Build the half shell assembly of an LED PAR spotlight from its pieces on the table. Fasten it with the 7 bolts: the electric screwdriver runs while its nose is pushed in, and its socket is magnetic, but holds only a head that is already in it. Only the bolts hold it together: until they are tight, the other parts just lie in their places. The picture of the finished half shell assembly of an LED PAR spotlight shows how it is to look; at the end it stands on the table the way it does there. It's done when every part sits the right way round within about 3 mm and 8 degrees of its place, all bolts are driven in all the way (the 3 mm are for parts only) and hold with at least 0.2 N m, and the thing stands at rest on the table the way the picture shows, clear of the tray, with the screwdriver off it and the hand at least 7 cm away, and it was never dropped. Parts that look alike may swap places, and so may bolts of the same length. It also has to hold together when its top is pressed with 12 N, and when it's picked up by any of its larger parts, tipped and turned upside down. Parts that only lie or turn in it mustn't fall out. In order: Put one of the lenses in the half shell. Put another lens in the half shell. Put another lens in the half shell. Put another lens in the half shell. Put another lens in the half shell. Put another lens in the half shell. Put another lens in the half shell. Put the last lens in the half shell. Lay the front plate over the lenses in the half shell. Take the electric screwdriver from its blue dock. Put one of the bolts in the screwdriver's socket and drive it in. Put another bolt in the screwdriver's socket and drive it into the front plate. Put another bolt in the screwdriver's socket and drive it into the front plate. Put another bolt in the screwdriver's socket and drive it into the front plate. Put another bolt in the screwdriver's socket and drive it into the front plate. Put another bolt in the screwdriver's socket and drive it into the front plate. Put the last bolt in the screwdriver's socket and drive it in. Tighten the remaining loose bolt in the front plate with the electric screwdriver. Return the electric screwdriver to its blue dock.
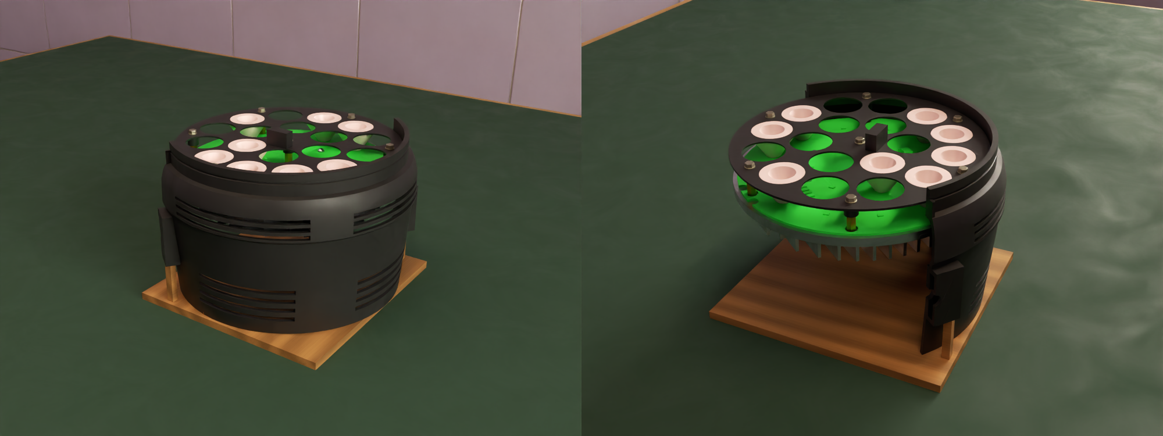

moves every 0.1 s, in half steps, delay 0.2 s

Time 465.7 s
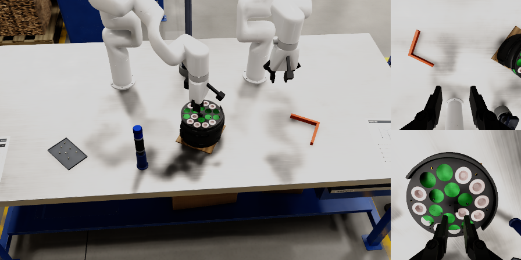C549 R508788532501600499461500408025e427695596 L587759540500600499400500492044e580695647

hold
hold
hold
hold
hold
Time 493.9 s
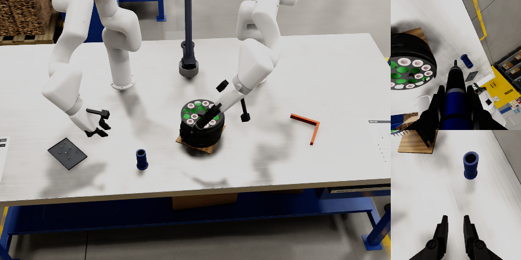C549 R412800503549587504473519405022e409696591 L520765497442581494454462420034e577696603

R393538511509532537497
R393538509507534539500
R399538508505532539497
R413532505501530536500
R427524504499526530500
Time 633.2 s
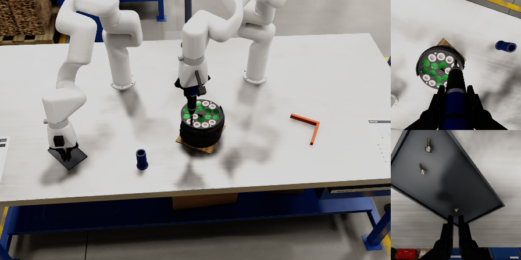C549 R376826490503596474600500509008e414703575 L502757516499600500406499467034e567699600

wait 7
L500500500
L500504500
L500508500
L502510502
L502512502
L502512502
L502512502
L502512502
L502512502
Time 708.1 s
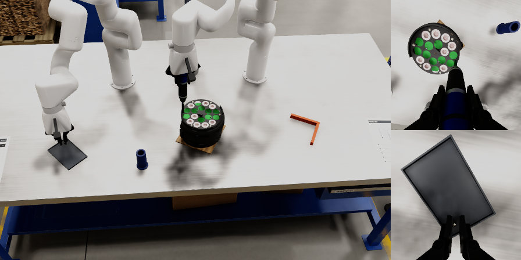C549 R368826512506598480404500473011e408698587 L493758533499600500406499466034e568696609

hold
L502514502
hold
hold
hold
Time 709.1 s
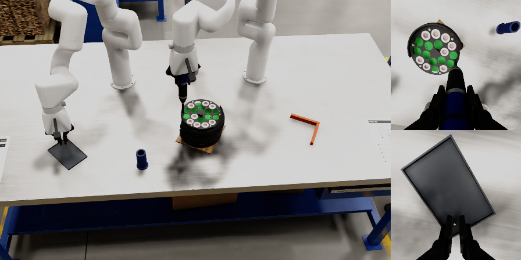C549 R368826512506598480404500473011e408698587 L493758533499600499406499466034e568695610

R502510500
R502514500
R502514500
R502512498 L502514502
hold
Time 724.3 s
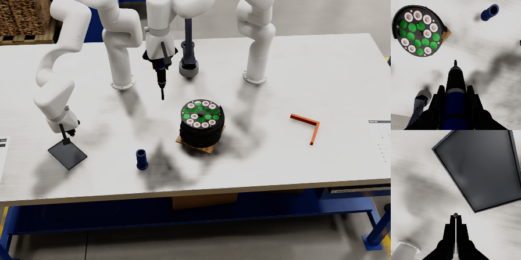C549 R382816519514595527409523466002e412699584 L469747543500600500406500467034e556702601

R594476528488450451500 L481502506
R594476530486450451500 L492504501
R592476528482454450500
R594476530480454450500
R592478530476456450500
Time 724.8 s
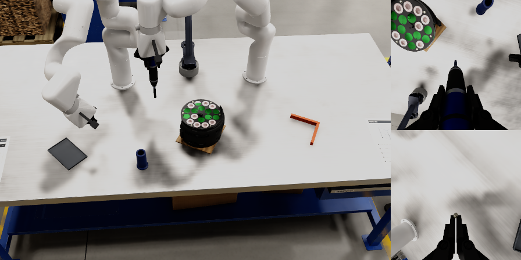C549 R406809527540587528449547429002e412696592 L464748545499600500406499467034e553703600

R596478530474456452500
R596478530470458449500
R594476528468462449500
R592478528466464449500
R588480526466468453500
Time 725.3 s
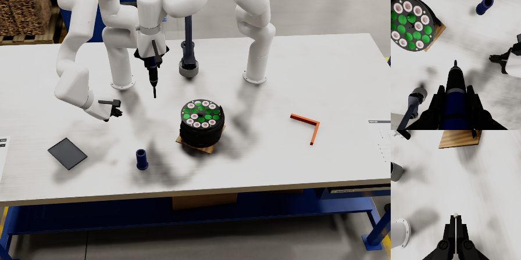C549 R430803534564571529501537407002e413694598 L464748545499600500406499467034e553703600

R586480527465470457500
R580482527469476461500
R572486524476484470500
R562492521484490481500
R551496516491496489500
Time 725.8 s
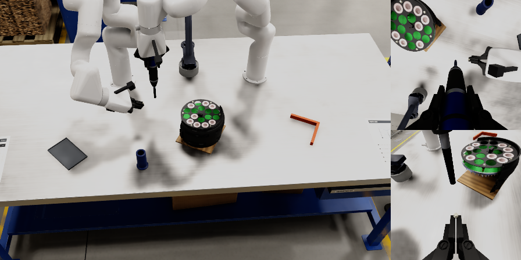C549 R451799541579554529532505405002e415693600 L464748545499600500406499467034e553703600

R537498513
R523502510500500498500
R514500505
hold
hold
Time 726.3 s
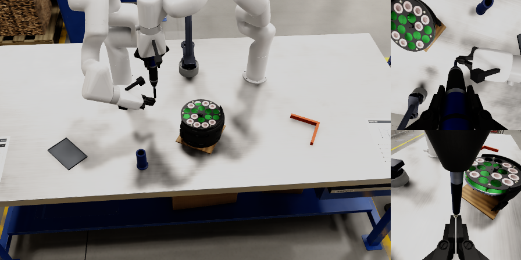C549 R460798544581551529534500406002e416693603 L464748545499600500406499467034e553703600

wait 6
L500498502
L500500502
L500502502
L500504502
L502504500
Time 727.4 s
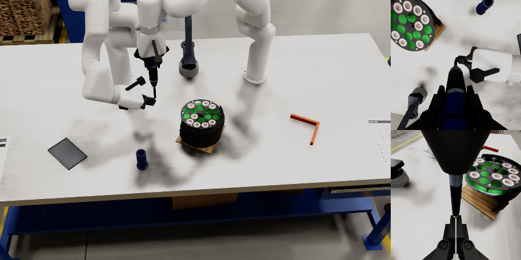C549 R460798544581551529534500406002e416693603 L464748545499600500406499467034e553703600

L502504500
hold
L500502500
L500504500
hold
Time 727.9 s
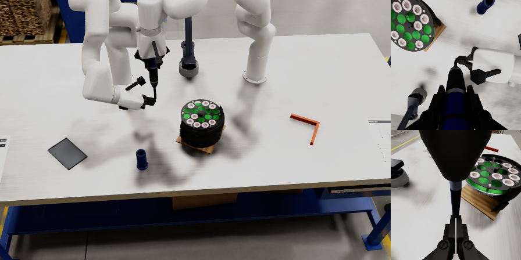C549 R460798544581551529534500406002e416693603 L464750545499600500406499467034e554703601

L500496500
hold
hold
hold
hold
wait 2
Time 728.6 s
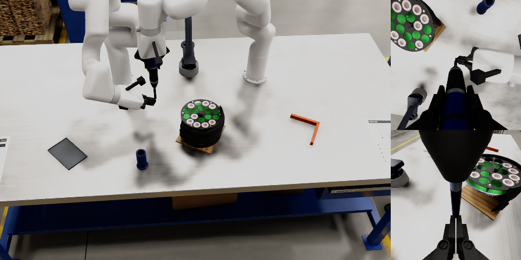C549 R460798544581551529534500406002e416693603 L464750545499600500406499467034e554703601

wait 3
L500498500500494500500
L500498500500486500500
L500498500500476500500
L500500500502466500500
R500498500 L502500500502460500500
L500498500500460500500
L500498502500460500500
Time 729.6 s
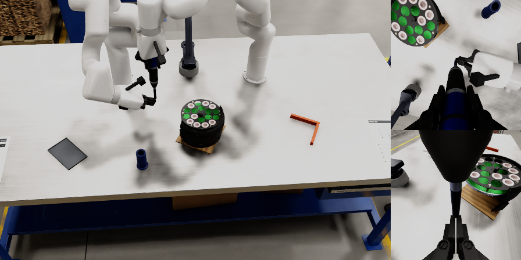C549 R460798544581551529534500406002e416693603 L464750545499600500414499448034e554703601

L500500500500460500500
L502500500500460500500
L500500500500460500500
L500498500500460500500
L500498500502460500500
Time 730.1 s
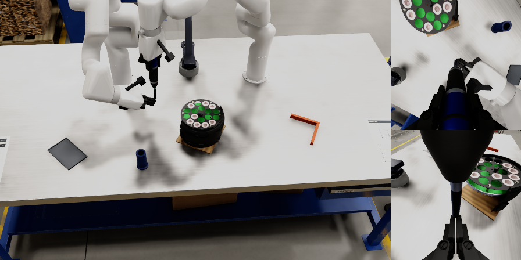C549 R460798544581551529534500406002e416693603 L464750545499600500438499421034e553703602

L500498500500460500500
L500496502500460500500
L500498500500460500500
L500498500500460500500
L500498500500466500500
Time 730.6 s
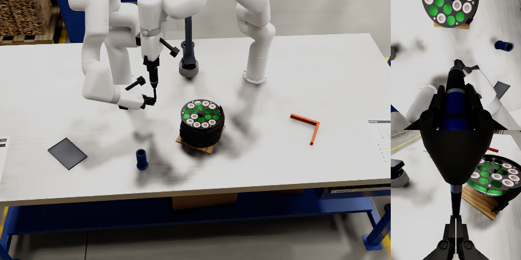C549 R460798544581551529534499406002e416693603 L464750545499600500471500404034e553703602

L500500500500474500500
hold
L500500502500500500500
L500498500500506500500
hold
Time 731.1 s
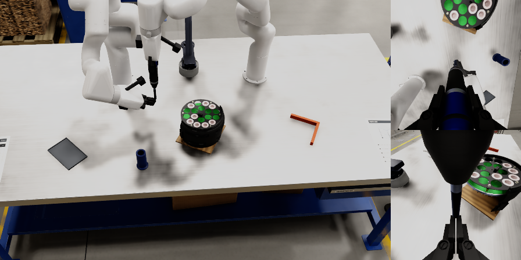C549 R460798544581551529534500406002e416693603 L464750545500600500493500400034e553703603

hold
hold
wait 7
R500502500500500500514
R500502500500500500503
R498500500
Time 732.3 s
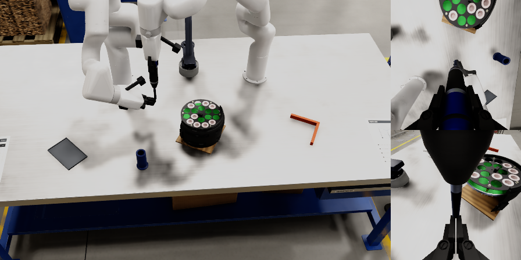C549 R460798544581551529534500406004e416693603 L464750545500600500490500400034e553703603

R494500498
R484500495
R471500490
R457500484
R443500481 L502496500500502500500
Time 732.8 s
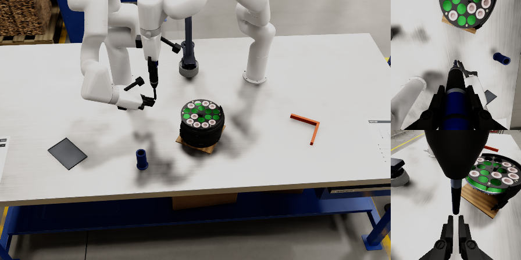C549 R457798543581551529534500406008e416693602 L464750545500600500490500400034e553703603

R431502480 L510496499500506500500
R424500474 L525496494500516500500
R430500474 L543496488500528502500
R440500475 L564496481500542502500
R451502482 L580496477500554500500
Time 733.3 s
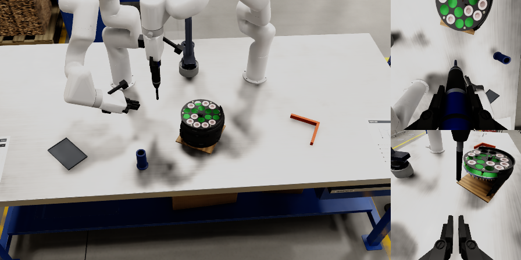C549 R440798537581551529533499406008e413695595 L469750544499600500479500402034e556701604

R469502489 L589498473500562500500
R479502492 L595500472500566500500
L601498472500568500500
L601498474500566500500
R500500500 L595498474498562500500
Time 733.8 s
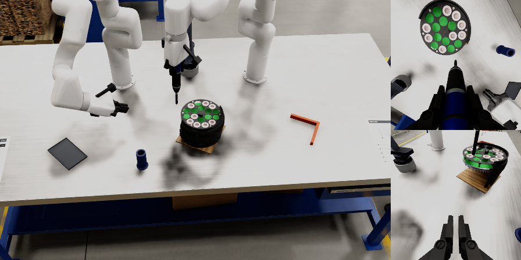C549 R432798534581551529534500406008e411696590 L492750538499600500431500428034e568695612

L582502477498554500500
L562506483500544500500
L541508487500530500500
L523508492500516498500
L508504497
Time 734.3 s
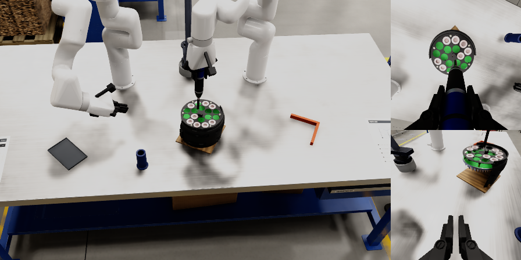C549 R432798534581551529534500406008e411696590 L511752532499600500407499464034e575693618

L502500498
L500500500500500500500
L500498500
hold
hold
hold
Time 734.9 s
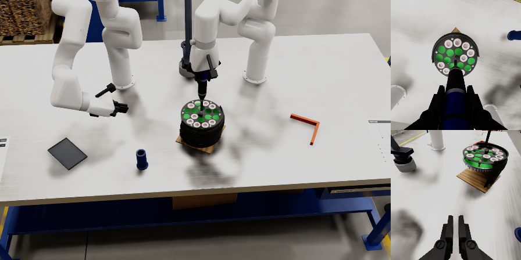C549 R432798534581551529534500406008e411696590 L512753532499600500406499467034e575693618

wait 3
L500498500
L500500500
L500504500
L500508500
L502508500
L502506500
L500504498
L500506498
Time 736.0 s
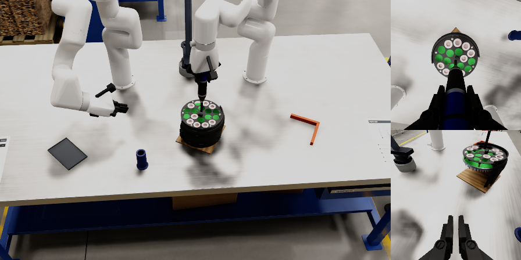C549 R432798534581551529534500406008e411696590 L513755532500600500406499467034e575693619

L500506500
L502504500
L500498500
L500498500
hold
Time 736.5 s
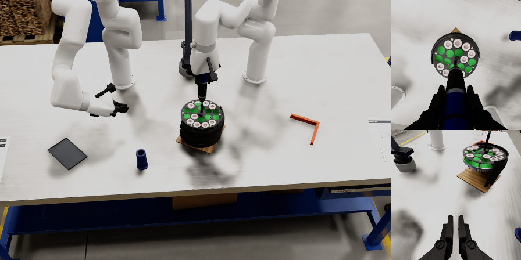C549 R432798534581551529534500406008e411696590 L513756532499600500406499467034e575693618

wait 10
L500500500
L502500500
L502500502
hold
L500500502
L498500502
hold
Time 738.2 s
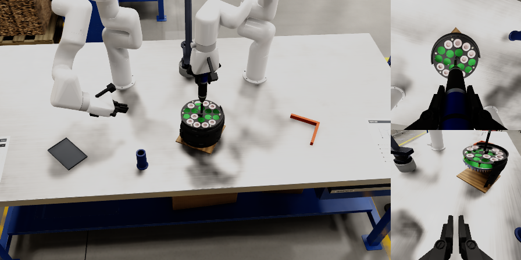C549 R432798534581551529534500406008e411696590 L513756532499600499406499467034e575693619

hold
L498498498
hold
L500498498
L502498498
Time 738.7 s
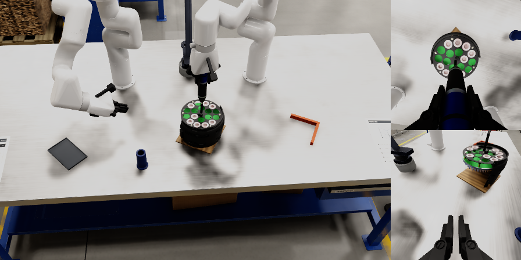C549 R432798534581551529534500406008e411696590 L512756532500600500406500467034e575693618

L502500498
L500498500
L500500500
hold
hold
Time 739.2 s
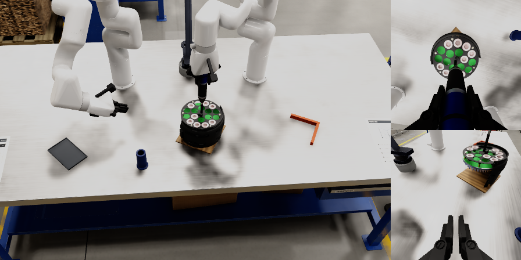C549 R432798534581551529534500406008e411696590 L512757532499600500406499467034e575693618

L500498500
hold
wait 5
L500502500
L500506502
L502512502
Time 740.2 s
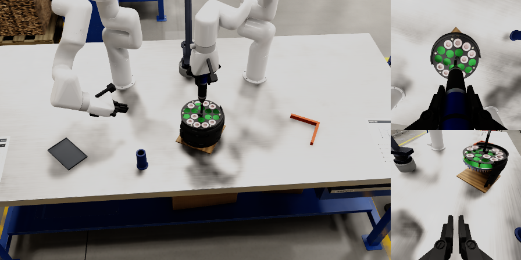C549 R432798534581551529534500406008e411696590 L512757532499600500406499467034e575693618

L502514504
hold
L502512502
L502512502
L502512502
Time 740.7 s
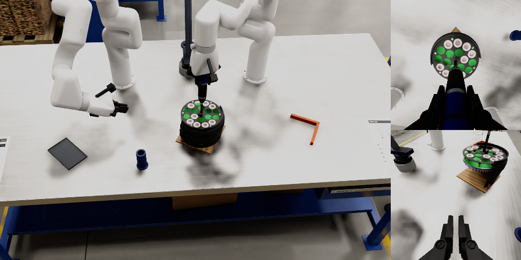C549 R432798534581551529534500406008e411696590 L513758532499600499406499467034e575693619

L502514502
hold
hold
hold
hold
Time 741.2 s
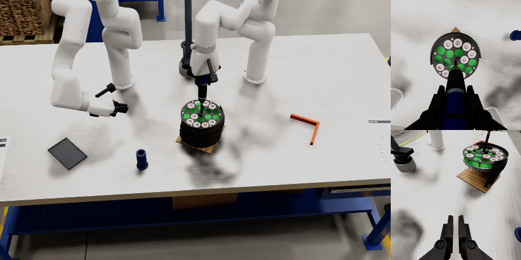C549 R432798534581551529534500406008e411696590 L513758532499600499406499467034e575693619

hold
hold
hold
L502514502
hold
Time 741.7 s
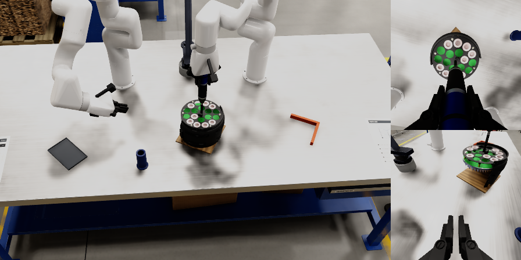C549 R432798534581551529534500406008e411696590 L513758532499600499406499467034e575693619

L502514502
L502514502
hold
hold
L502516502
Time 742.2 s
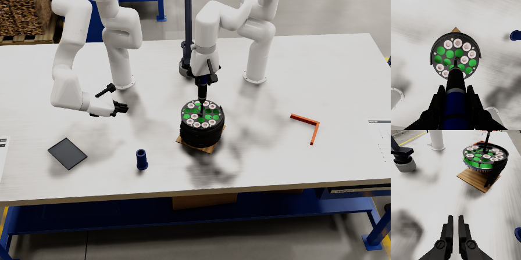C549 R432798534581551529534500406008e411696590 L513759532499600499406499467034e575693619

hold
hold
hold
hold
hold
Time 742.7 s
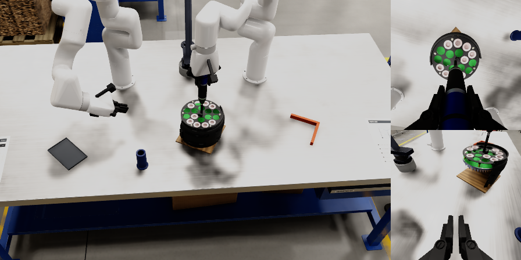C549 R432798534581551529534500406008e411696590 L513759532499600499406499467034e575693619

hold
hold
hold
L502514502
L502516502
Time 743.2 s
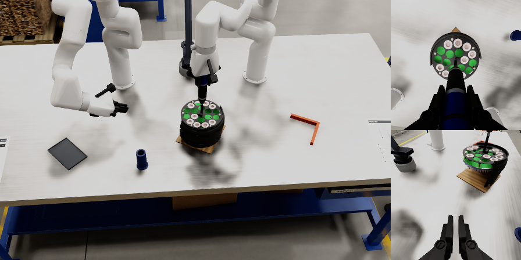C549 R432798534581551529534500406008e411696590 L513759532499600499406499467034e575693619

hold
hold
hold
hold
hold
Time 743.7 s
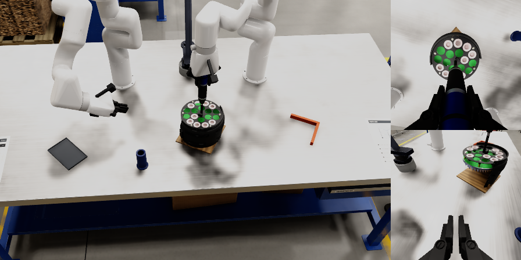C549 R432798534581551529534500406008e411696590 L513759532499600499406499466034e575693619

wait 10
L502512502
L502510502
L500504502
L500498500
L500492500
L500484502
L495472508
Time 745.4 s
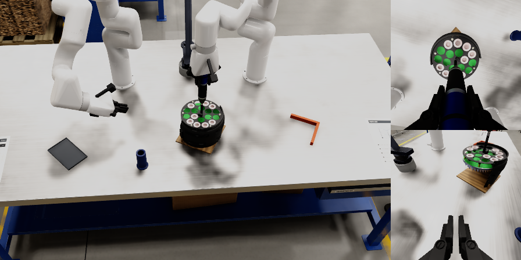C549 R432798534581551529534500406008e411696590 L513758532499600499406499467034e575693619

L488462519
L479466534
L474478548
L467486555
L469498554
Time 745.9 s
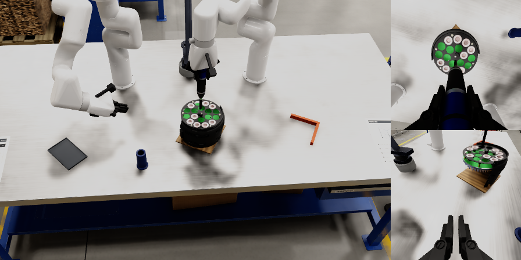C549 R432798534581551529534500406008e411696590 L510752537499600500406499466034e576693622

L476504544
L483502531
L493506515
hold
L500500502
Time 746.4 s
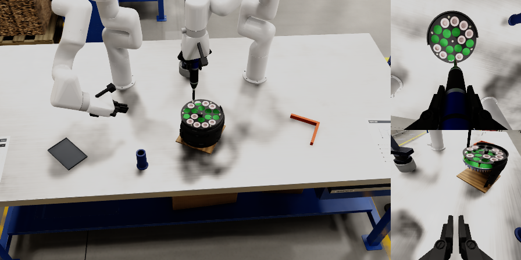C549 R432798534581551529534500406008e411696590 L504753548500600500406499467034e577692626

hold
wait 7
L500500500
L500504500
L500506502
L500508502
